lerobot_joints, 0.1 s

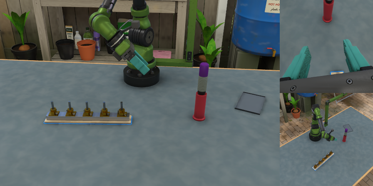R joints 30 4 10 124 16 89 11, 292 42 199, 1 69 -72, 97 15 17, 66. Camera 1293 145 668, -86 -10 -50, -11 99 -1
{"j1.pos": 30.0, "j2.pos": 3.6, "j3.pos": 9.7, "j4.pos": 124.0, "j5.pos": 15.8, "j6.pos": 89.0, "j7.pos": 11.2, "grip.pos": 70}

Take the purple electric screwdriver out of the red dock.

{"j1.pos": 22.8, "j2.pos": 0.8, "j3.pos": 15.5, "j4.pos": 119.9, "j5.pos": 10.3, "j6.pos": 86.2, "j7.pos": 18.1, "grip.pos": 70}
